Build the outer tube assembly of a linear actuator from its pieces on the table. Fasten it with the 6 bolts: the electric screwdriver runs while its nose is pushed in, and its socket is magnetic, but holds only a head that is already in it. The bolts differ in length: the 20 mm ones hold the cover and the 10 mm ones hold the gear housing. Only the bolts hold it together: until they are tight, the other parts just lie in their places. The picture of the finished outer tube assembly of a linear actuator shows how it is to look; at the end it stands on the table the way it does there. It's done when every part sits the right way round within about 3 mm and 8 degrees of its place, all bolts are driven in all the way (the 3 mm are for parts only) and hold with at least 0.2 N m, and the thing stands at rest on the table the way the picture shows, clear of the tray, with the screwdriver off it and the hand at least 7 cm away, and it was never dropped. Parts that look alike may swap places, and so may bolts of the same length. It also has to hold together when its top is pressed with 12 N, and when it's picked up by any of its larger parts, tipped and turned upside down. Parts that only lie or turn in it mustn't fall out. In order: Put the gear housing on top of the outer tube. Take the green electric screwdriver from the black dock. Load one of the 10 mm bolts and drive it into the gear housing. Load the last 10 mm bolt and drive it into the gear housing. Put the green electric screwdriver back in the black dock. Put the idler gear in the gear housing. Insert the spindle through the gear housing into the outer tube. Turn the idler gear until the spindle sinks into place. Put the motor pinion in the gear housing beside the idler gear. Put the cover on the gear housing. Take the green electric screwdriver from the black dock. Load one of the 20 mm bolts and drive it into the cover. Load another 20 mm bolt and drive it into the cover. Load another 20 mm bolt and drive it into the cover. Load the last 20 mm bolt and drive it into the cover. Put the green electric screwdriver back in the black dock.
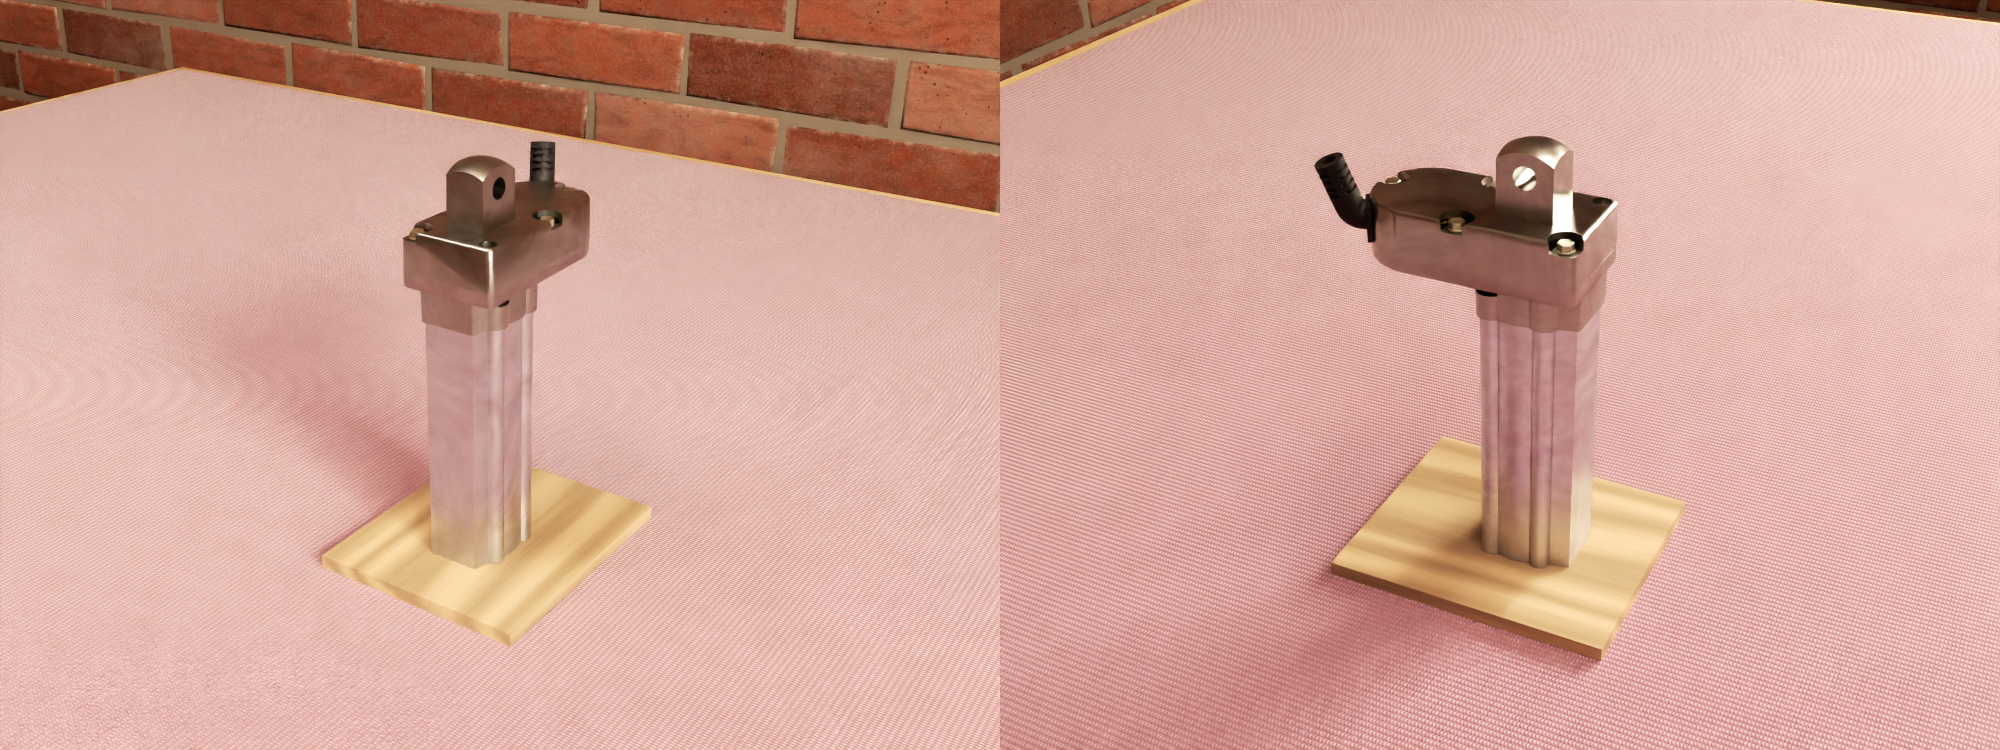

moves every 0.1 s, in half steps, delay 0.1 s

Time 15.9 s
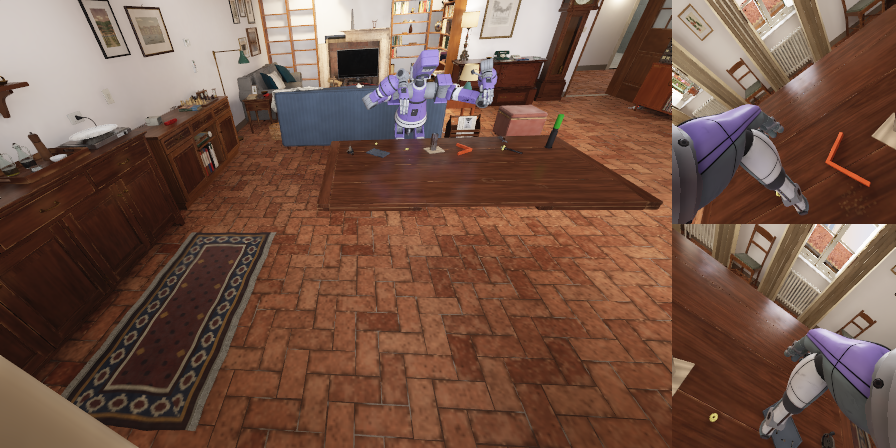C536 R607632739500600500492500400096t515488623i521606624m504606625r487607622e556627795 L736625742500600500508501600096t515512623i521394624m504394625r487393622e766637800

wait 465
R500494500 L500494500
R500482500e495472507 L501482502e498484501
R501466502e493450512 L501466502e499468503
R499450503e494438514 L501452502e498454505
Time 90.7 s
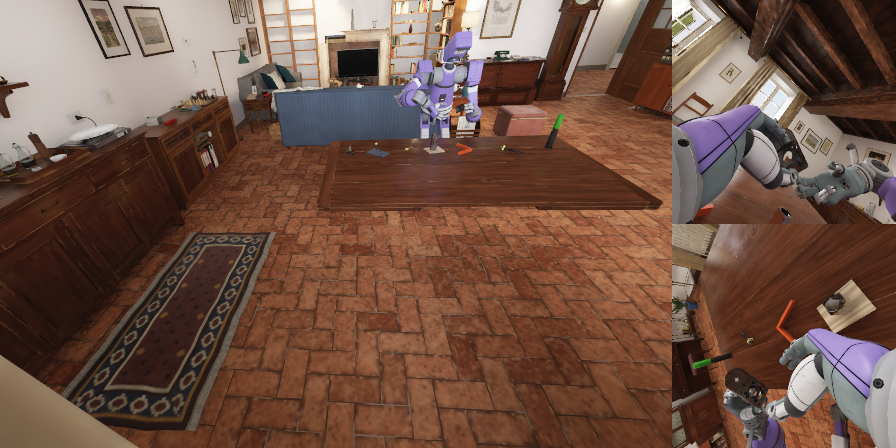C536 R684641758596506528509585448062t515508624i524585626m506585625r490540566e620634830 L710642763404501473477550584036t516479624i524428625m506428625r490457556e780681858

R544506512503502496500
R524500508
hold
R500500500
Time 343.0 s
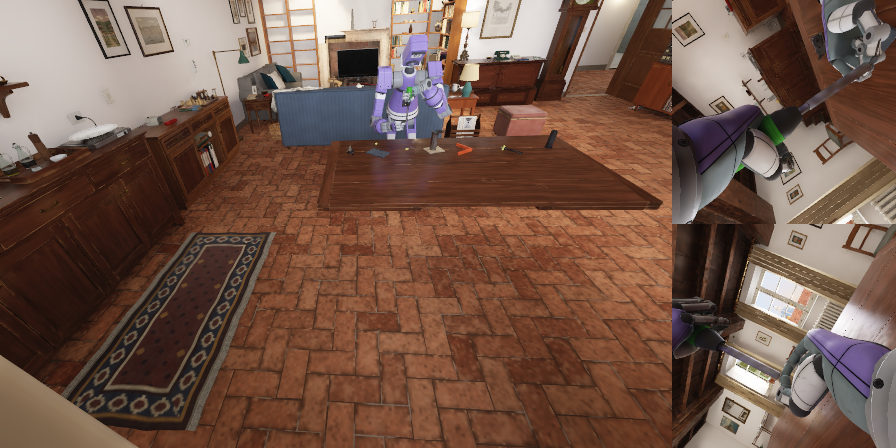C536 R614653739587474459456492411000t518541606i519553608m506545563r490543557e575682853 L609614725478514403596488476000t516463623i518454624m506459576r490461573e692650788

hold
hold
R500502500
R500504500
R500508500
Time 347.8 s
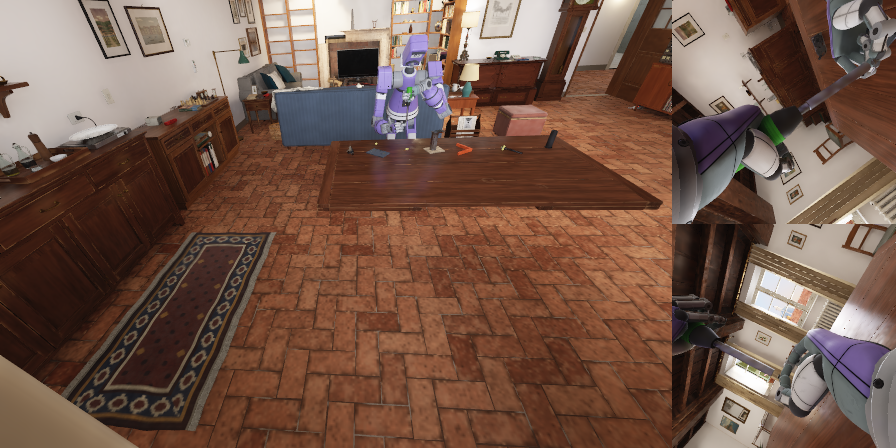C536 R614656739587474459456492411000t518540606i520553607m506545563r490543557e578683854 L609614725478513403596488476000t516463624i518455624m506459576r490461573e692650788

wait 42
Lt505475489
hold
hold
Lt505474489
hold
hold
hold
Lt506475489
R500502500
R500504500
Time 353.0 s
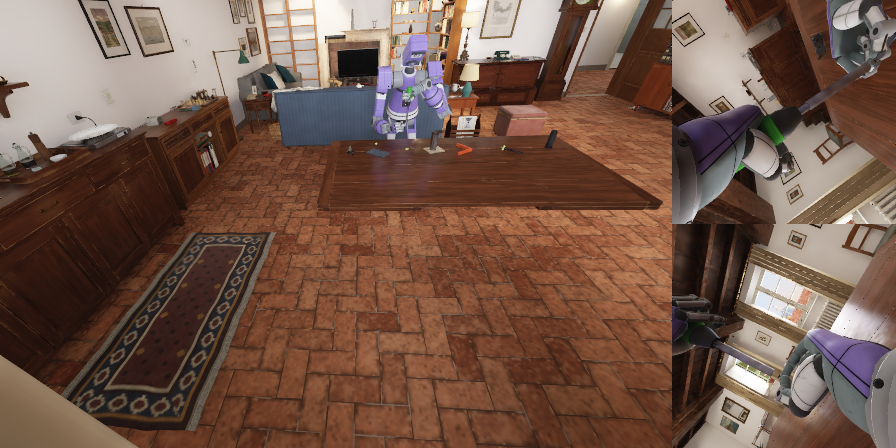C536 R614656739587474459456492411000t518540606i519553607m506545563r490543557e578683854 L609614725478513403596488476000t515463623i518455624m506459576r490461573e692650788

hold
R501502502
hold
hold
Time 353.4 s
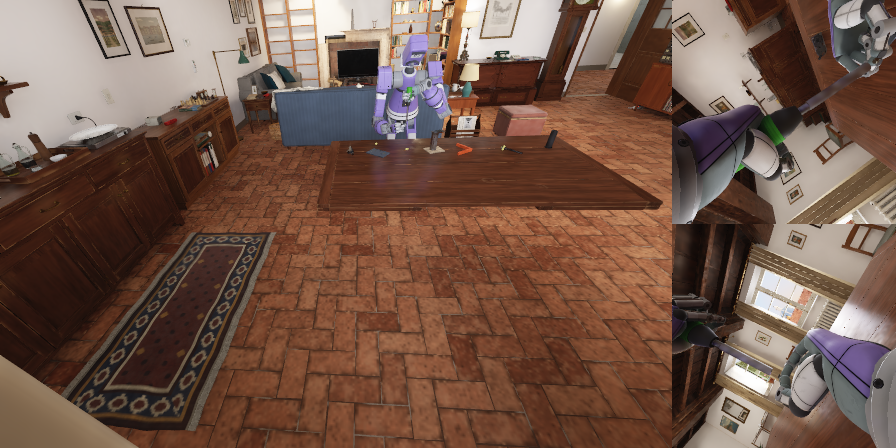C536 R614656739587474459456492411000t518540606i519553607m506545563r490543557e578683854 L609614725478513403596488476000t516463623i518454624m506459576r490461573e692650788

R500500500
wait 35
Rt500504497
hold
hold
hold
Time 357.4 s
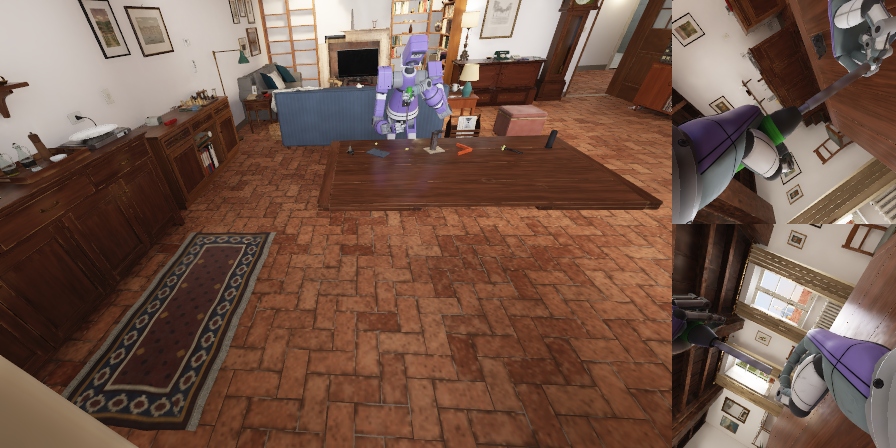C536 R614656739587474459456492411000t518540606i519553607m506545563r490543557e579683854 L609614725478513403596488476000t516463623i518454624m506459576r490461573e692650788

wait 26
Lt506475489
hold
hold
hold
hold
hold
hold
hold
hold
hold
hold
hold
hold
hold
hold
hold
hold
R500498500500502500500e494498501
R500492500500504496500
R501488502501504493500e490498503
R501488502
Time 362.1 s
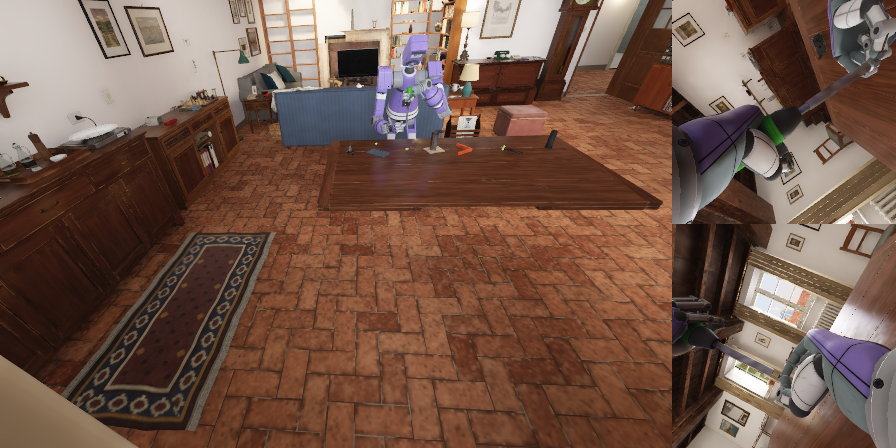C536 R614655739586472458454493411000t518540606i519553607m506545563r490543557e578683854 L609614725478513403596488476000t516463623i518454624m506459576r490461573e692650788

R500490500e481498498
hold
hold
hold
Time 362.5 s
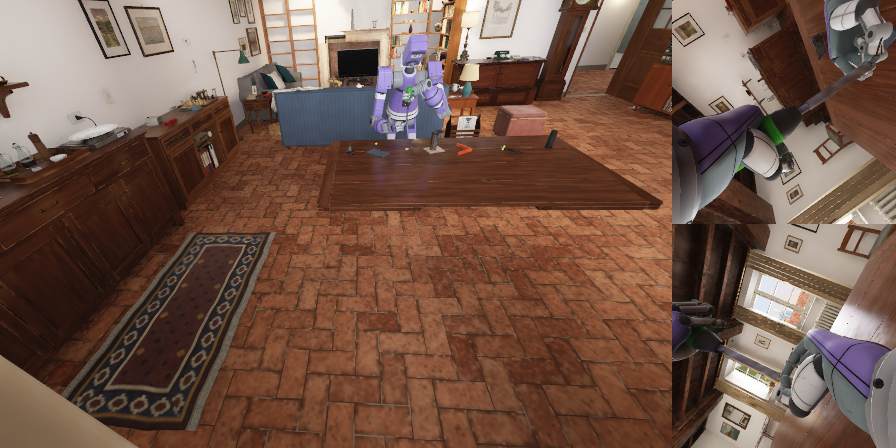C536 R614654739586471457454494412000t518540606i519553607m506545563r490543557e575682854 L609614725478513403596488476000t516463623i518454624m506459576r490461573e692650788

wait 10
R500498500
R500496500
R500496500
hold
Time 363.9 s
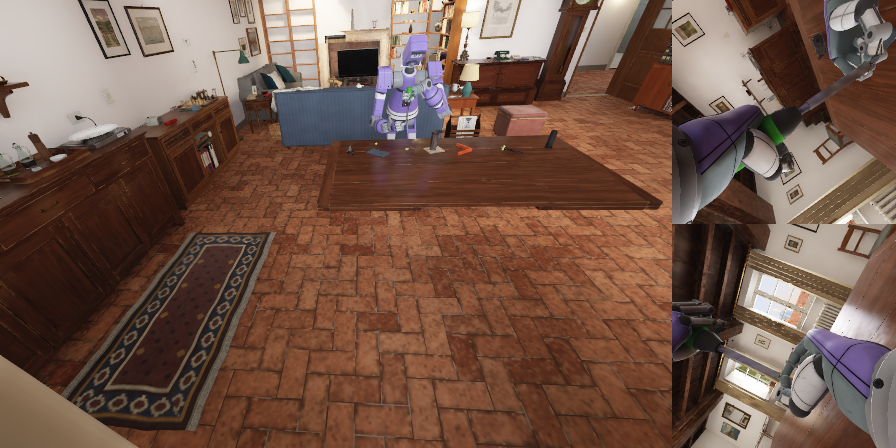C536 R614653739586471457454494411000t518540606i519553607m506545563r490543557e575682854 L609614725478513403596488476000t516463623i518454624m506459576r490461573e692650788

R500498500
R500496500
R500496500500490500500
R500498500500478500500
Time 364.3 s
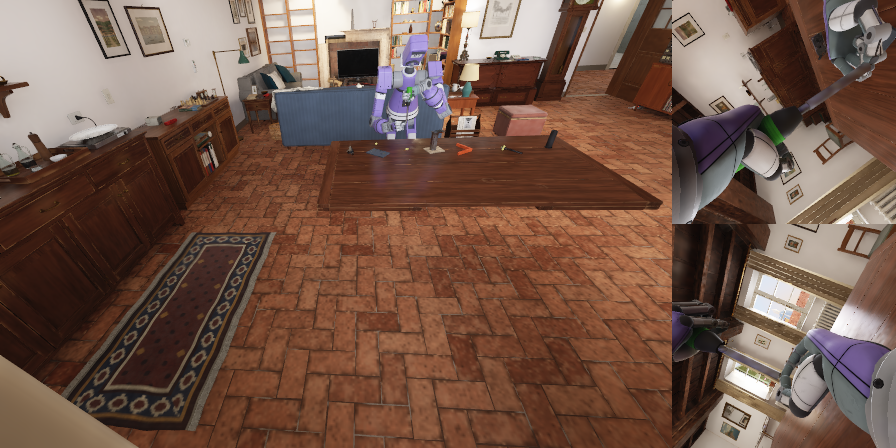C536 R615653739586471458454494411000t518540605i519553607m506545563r490543557e574682853 L609614725478513403596488476000t516463623i518455624m506459576r490461573e692650788

R499498498500472500500
R498498496500476500500
R500498500500498500500
R501500502500522500500
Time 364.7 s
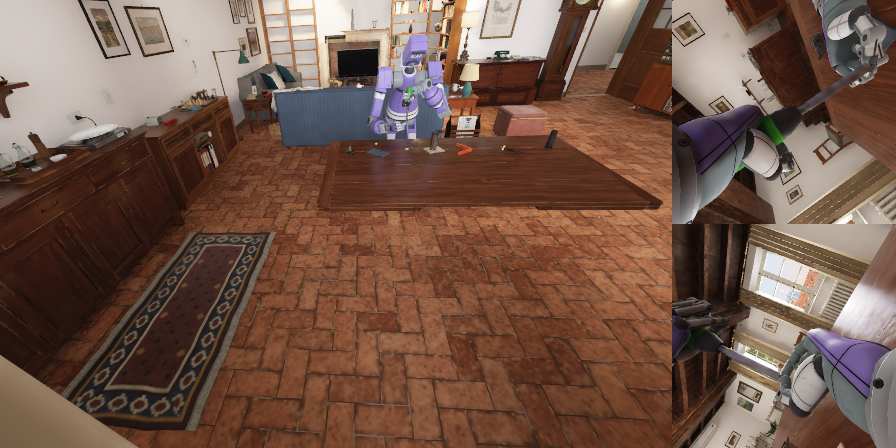C536 R615653739592471472470494405000t517540605i519553607m506545563r490543557e570681849 L609614725478514403596488476000t516463623i518454624m506459576r490461573e692650788

R503500505500536500500e530510534
R502498504500538500500
R502498504500538500500
R502500504500534500500
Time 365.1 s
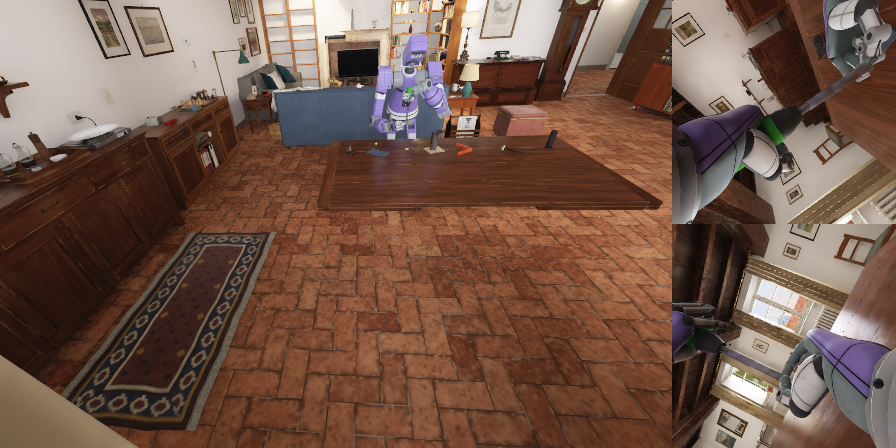C536 R614653739582471451447494415000t517540605i519553607m506545563r490543557e575682854 L609614725478514403596488476000t516463623i518454624m506459576r490461573e692650788

R501500502500512500500
R499500498500486500500
R496500497500474500500
R496498497500472500500
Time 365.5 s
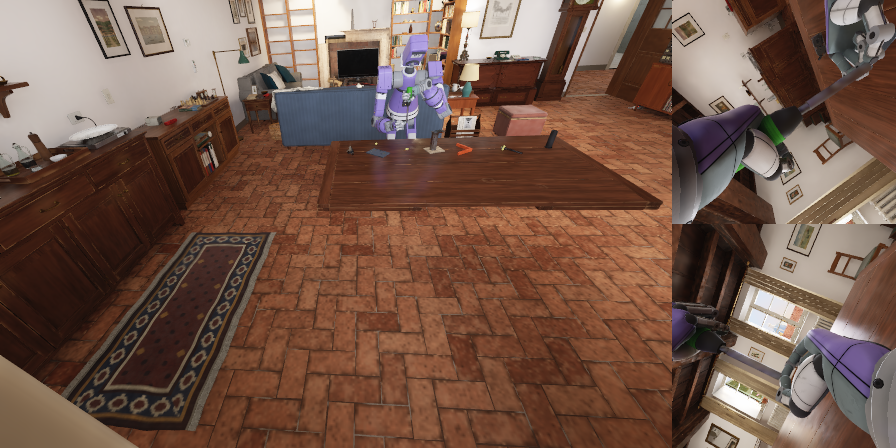C536 R614653739580471448444494417000t517540605i519553607m506545563r490543557e579683857 L609614725478514403596488476000t516463623i518455624m506459576r490461573e692650788

R500498500500482500500
hold
R500502500
R500506500
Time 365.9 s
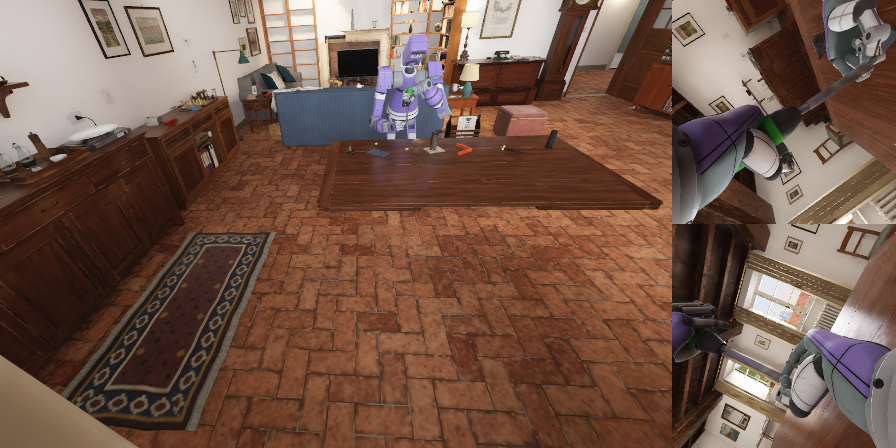C536 R614652739585471457453494412000t517540605i519553607m506545563r490543557e574682854 L609614725478514403596488476000t516463623i518455624m506459576r490461573e692650788

R500508500
R500510500i500498499
R500512500
R500512500
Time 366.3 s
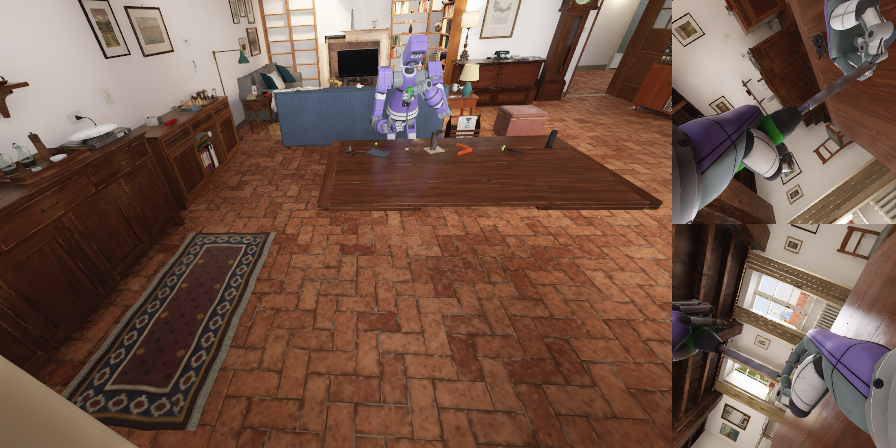C536 R614654739585471457453494412000t518540605i519553607m506545563r490543557e575682854 L609614725478513403596488477000t516463623i518454624m506459576r490461573e692650788

Ri501497499
R500502500t500502500
hold
Ri500497499
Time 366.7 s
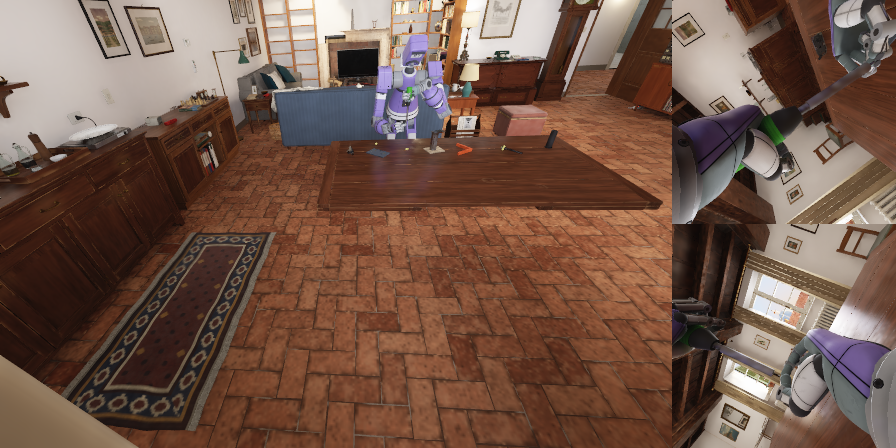C536 R615655739585471457453494412000t518542605i520552607m506545563r490543557e578683854 L609614725478513403596488476000t516463623i518455624m506459576r490461573e692650788

R500498500i500497498
Rt500503499
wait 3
Ri501496498
hold
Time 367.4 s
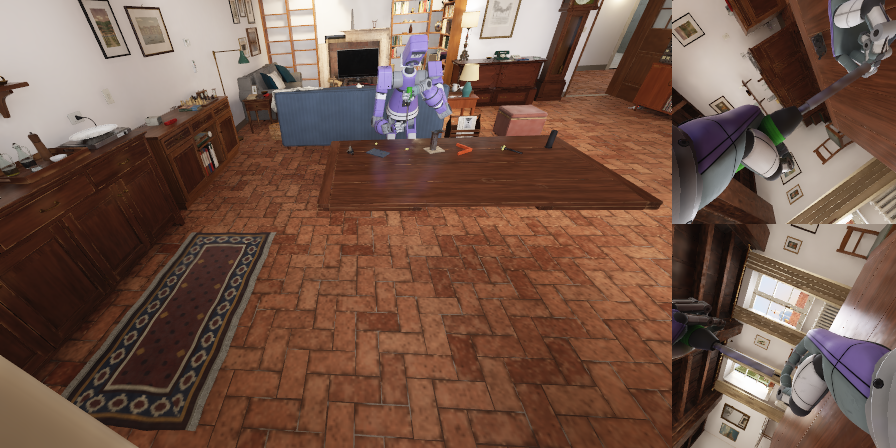C536 R615655739585471457453494412000t517542605i519552608m506545563r490543557e578683854 L609614725478513403596488476000t516463623i518455624m506459576r490461573e692650788

hold
hold
hold
hold
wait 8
